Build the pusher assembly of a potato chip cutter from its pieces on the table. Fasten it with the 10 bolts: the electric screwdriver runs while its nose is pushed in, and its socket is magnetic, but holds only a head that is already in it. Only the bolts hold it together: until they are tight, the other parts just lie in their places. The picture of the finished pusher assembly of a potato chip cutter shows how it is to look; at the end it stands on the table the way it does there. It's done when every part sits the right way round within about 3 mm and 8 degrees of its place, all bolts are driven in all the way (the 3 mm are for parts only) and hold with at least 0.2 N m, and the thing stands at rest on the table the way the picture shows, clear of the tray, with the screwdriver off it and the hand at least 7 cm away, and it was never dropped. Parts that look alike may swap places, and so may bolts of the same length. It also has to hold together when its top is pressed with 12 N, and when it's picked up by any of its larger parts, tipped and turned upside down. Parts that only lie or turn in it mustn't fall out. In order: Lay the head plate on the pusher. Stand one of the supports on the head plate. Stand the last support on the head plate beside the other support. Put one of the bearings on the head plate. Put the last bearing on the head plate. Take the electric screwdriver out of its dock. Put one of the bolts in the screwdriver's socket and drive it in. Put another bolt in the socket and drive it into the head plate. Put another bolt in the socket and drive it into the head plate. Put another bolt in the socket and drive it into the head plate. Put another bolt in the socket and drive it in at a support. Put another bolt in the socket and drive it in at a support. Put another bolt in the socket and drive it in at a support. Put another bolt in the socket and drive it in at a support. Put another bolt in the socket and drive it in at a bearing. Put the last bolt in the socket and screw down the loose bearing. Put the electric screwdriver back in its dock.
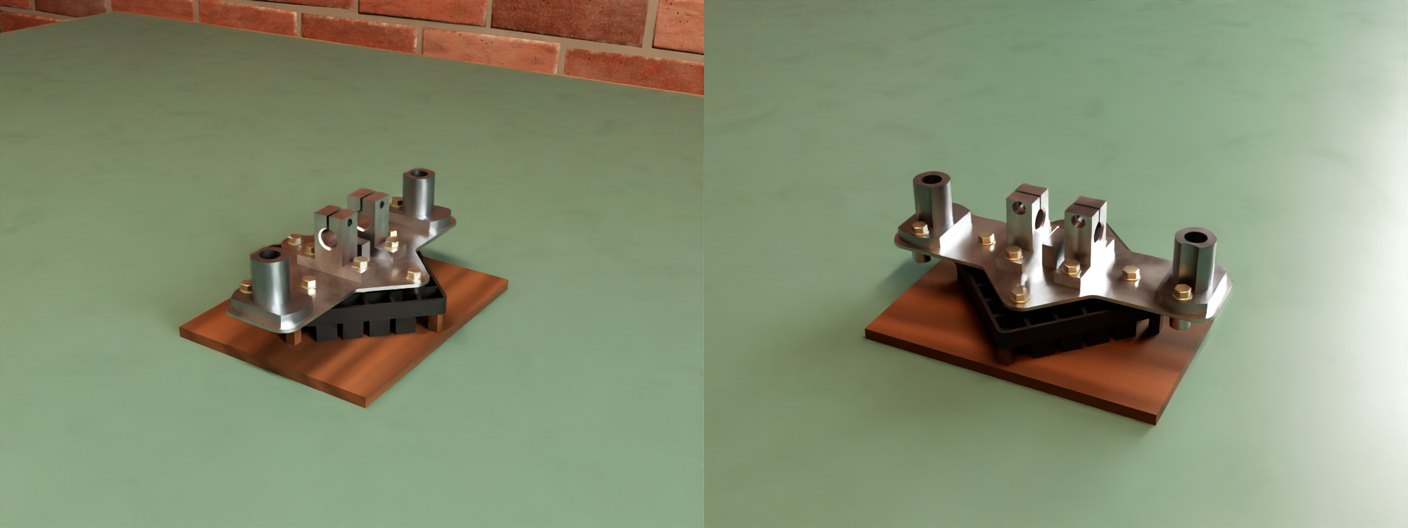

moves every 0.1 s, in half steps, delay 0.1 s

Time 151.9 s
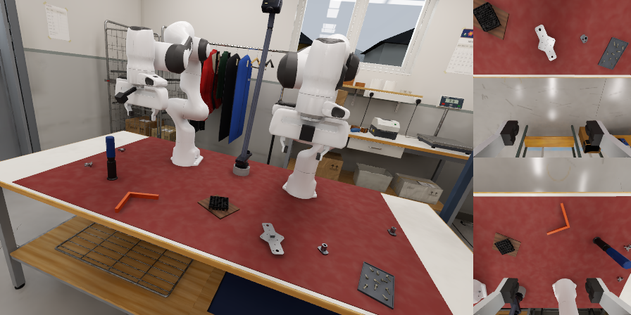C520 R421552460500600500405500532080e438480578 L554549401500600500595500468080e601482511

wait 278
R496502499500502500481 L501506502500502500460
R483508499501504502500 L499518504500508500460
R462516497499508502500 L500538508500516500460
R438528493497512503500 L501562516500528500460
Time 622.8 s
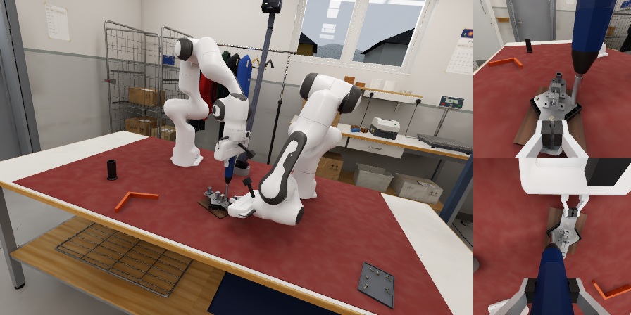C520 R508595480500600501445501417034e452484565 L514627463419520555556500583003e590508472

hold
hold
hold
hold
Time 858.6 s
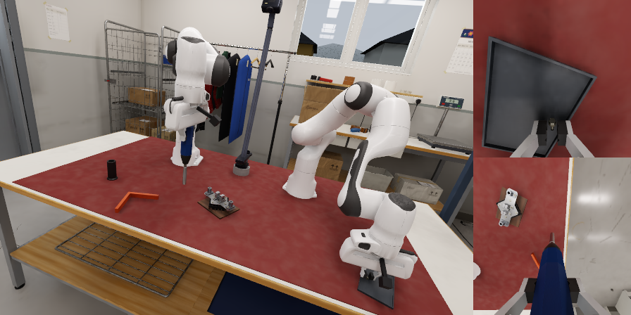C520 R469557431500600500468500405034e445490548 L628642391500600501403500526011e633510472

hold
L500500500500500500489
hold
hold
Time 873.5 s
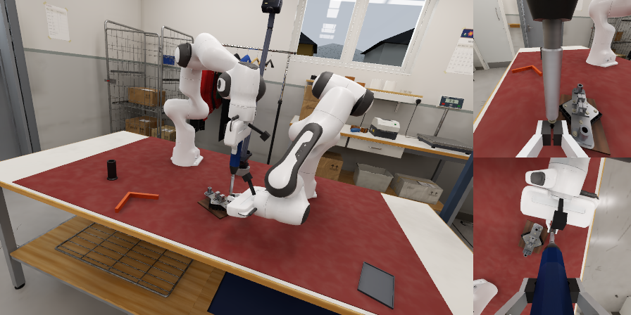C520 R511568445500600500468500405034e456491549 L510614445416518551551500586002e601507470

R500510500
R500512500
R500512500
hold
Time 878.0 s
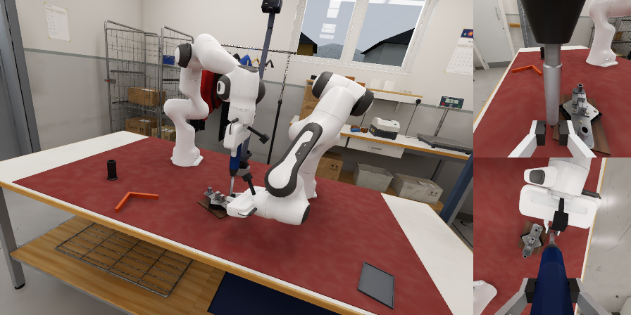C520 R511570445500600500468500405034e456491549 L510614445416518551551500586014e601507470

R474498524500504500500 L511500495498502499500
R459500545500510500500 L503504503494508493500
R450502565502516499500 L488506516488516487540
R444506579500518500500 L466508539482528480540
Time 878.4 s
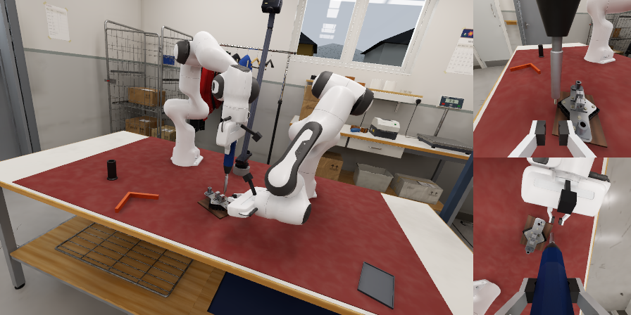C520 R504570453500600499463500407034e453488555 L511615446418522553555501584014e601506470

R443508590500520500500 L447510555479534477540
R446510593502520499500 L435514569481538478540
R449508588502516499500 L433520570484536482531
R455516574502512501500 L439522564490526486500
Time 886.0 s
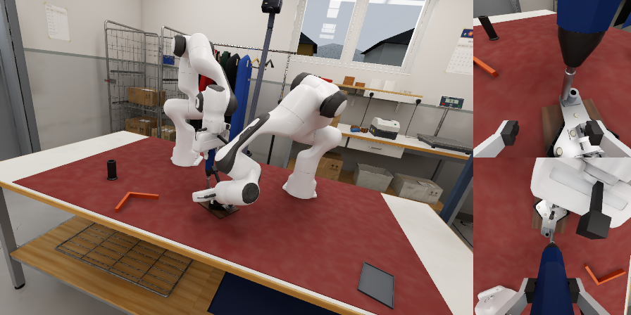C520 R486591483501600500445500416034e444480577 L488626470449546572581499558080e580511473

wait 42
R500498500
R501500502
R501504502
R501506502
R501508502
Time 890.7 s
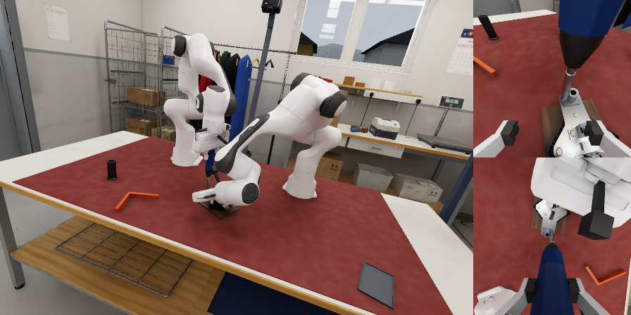C520 R486592483501600500445500416034e444480577 L488626470449546572581499558080e580511473

R500508500
R500510500
R501510502
R501508502
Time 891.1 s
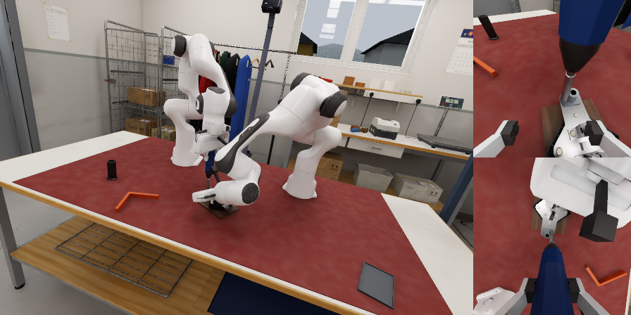C520 R486593483501600500445500416034e444480576 L488626470449546572581499558080e580511473

hold
hold
R500508500
R500510500
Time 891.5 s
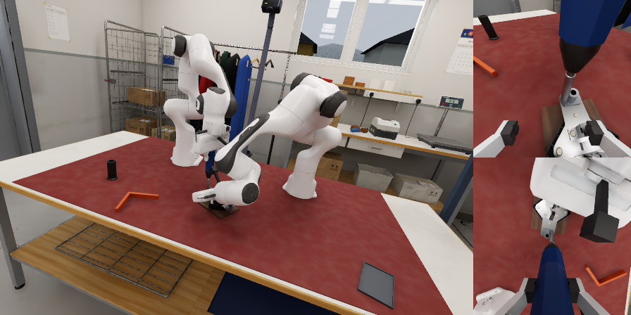C520 R486593483500600500445500416034e444480576 L488626470449546572581499558080e580511473

hold
hold
hold
R499508502
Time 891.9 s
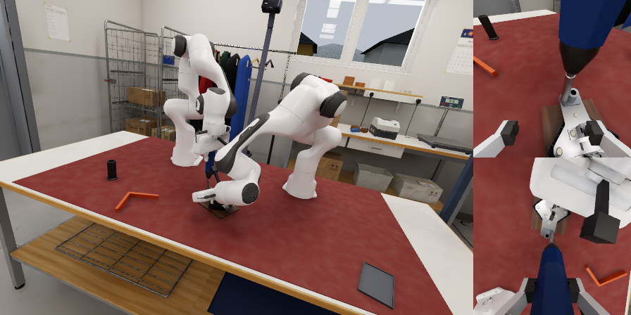C520 R486593483500600500445500416034e445480576 L488626470449546572581499558080e580511473

hold
R498510501
hold
hold
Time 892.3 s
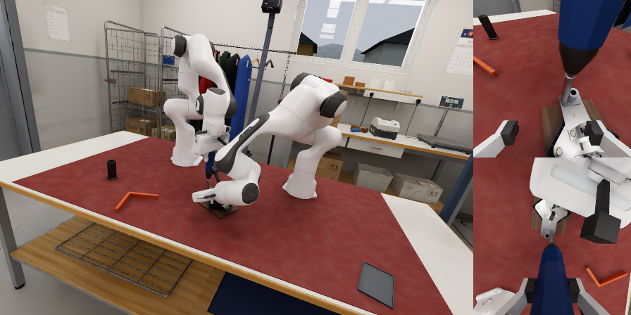C520 R486593483500600500445500416034e445480576 L488626470449546572581499558080e580511473

hold
hold
hold
R500510500
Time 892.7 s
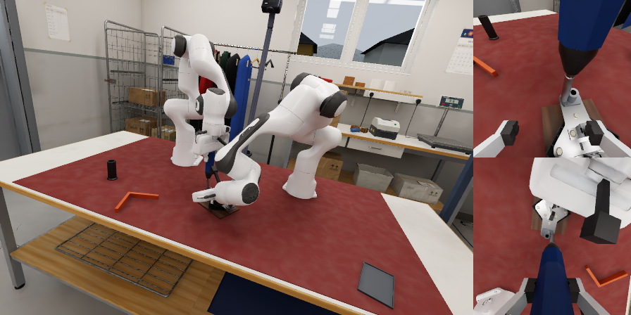C520 R486594483500600500445500416034e445481575 L488626470449546572581499558080e580511473

hold
hold
R501510502
R499510502
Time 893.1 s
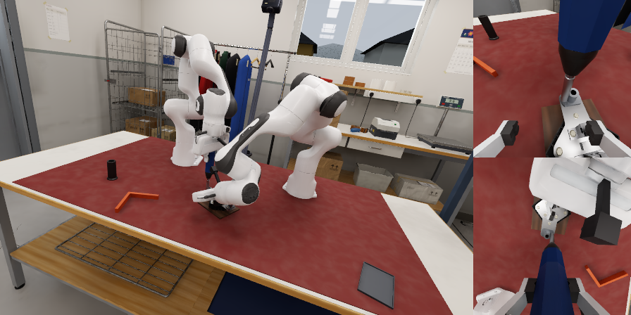C520 R486594483500600500445500416034e445481575 L488626470449546572581499558080e580511473

hold
R498510501
hold
R499510502
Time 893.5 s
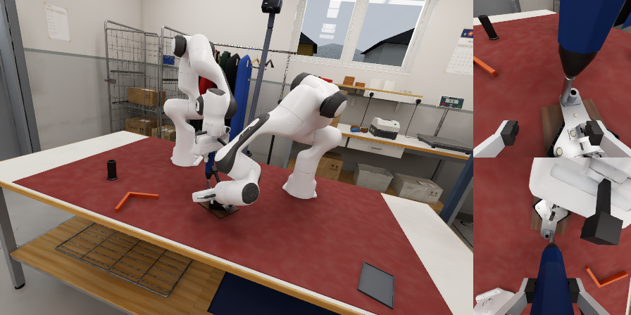C520 R486594483500600500445500416034e445481575 L488626470449546572581499558080e580511473

hold
R499510502
hold
hold
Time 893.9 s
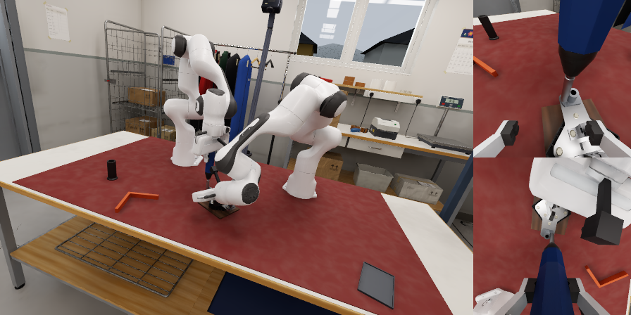C520 R486594483500600500445500416034e445481575 L488626470449546572581499558080e580511473

hold
hold
hold
hold
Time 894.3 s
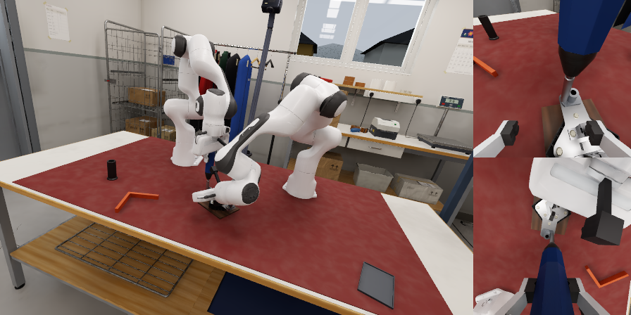C520 R486594483500600500445500416034e445481575 L488626470449546572581499558080e580511473

hold
hold
hold
hold
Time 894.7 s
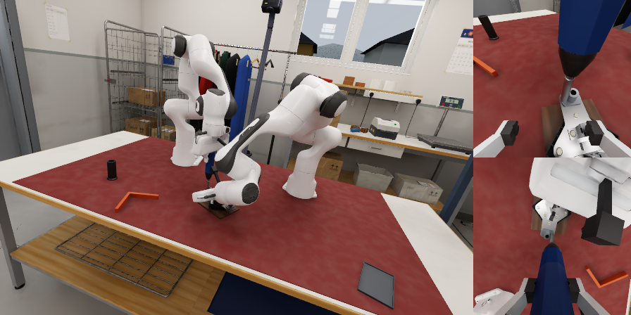C520 R486594483500600500445500416034e445481575 L488626470449546572581499558080e580511473

hold
hold
hold
hold
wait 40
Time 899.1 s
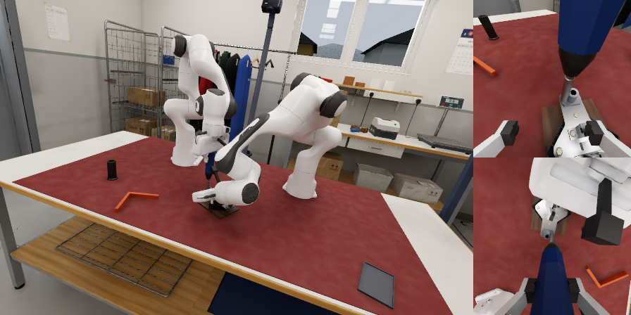C520 R486594483501600500445500416034e445481575 L488626470449546572581499558080e580511473

hold
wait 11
R499504502
R501500502
R500488500
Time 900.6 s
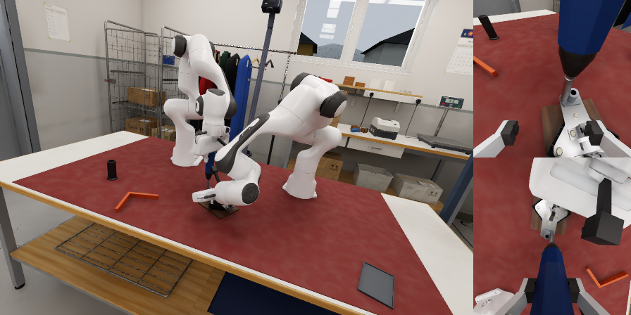C520 R486594483501600500445500416034e445481575 L488626470449546572581499558080e580511473

R500474500
R498454501
R498434499 L500502500
R494422495 L502498499
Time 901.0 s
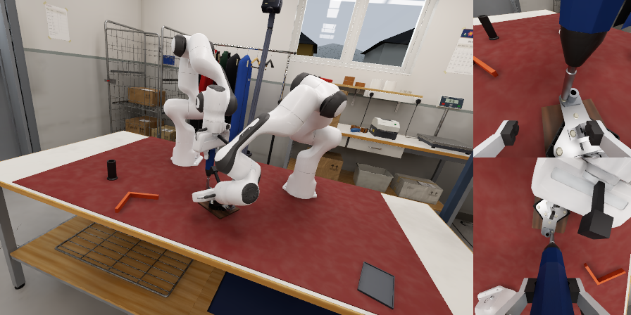C520 R486591483500600500445500416034e444480578 L488626470449546572581499558080e580511473

R490420493500502500500 L503490497
R471434479 L508476485
R451454467500504500500 L517464472
R426478453502506499500 L530456454
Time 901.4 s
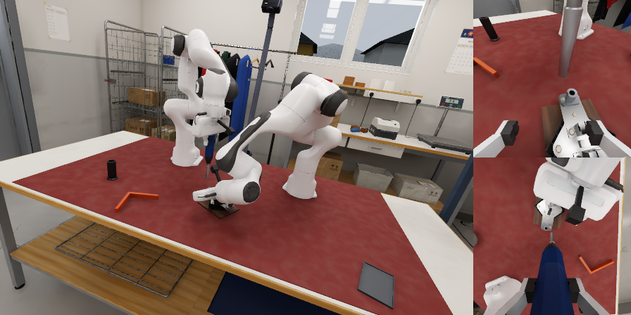C520 R483574481501600499445500417034e441479585 L489624469448546572581499558080e581510474

R411490447 L540448444
R399498453500504500500 L547444434
R395498462498506501500 L551442431498502501500
R392500473498506501500 L556450429491502496500
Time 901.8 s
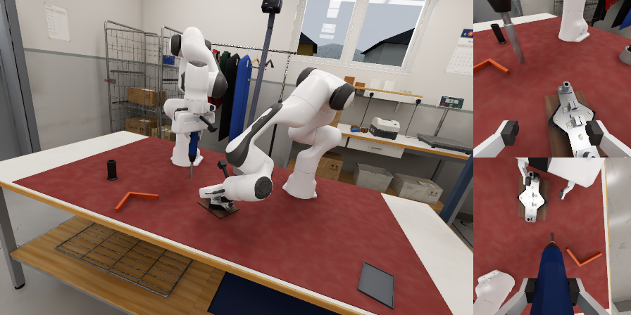C520 R468571472501600500443501418034e440480581 L496615459448547572581500559080e587504477

R389504485501506502500 L561462432482504495460
R386502496 L573478435468508491500
R385500505500504500500 L584492438459512487500
R385498513500504500500 L585498442451514483500
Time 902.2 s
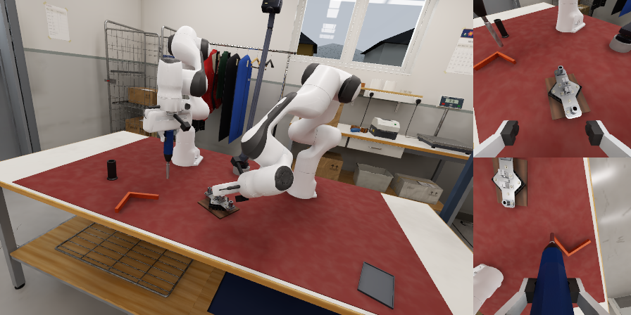C520 R442572467501600500439500421034e437480579 L511605443452558566583504556074e592498482

R385500519501506502500 L588504445448516480500
R390500530 L586504446448518478500
R393500542500504500500 L589506442448518478500
R401500554500504500500 L587506441449520475500
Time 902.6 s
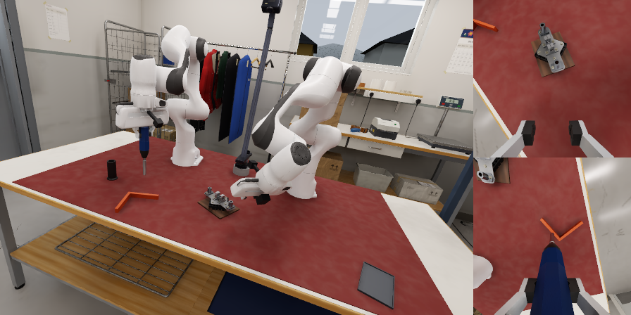C520 R420573470500600500437500422034e434480582 L527605433466581548588511545040e595491491

R406500563500506500500e483500542 L587506441450520473500
R412498570 L580508445455520474500
R415498573501504502500 L571508452460518476500
R423500579501504502500 L553506466469514480500
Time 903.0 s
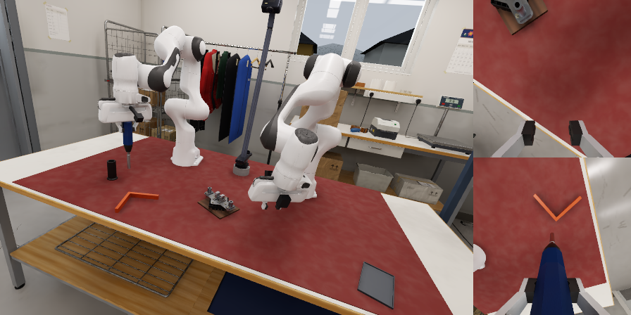C520 R399573481501600500435500424034e431480590 L546606421486597520595508529040e597487498

R431500583500506500500 L535502477477510486500
R440500578 L518502489
R445500568501504502500
R449504553502504501500
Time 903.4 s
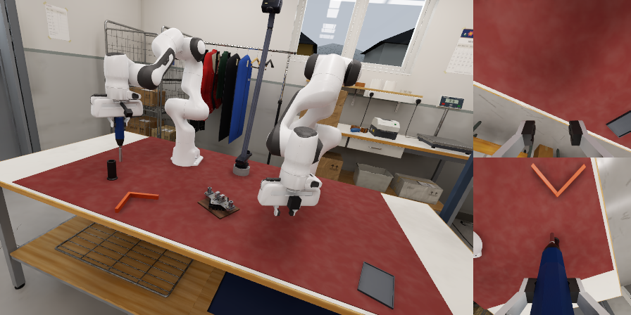C520 R381574500501600499432500426034e431481601 L556607414500600501598500519040e598487499

R450506536 L500500500
R454508522500502500500
R460506512
R469504507
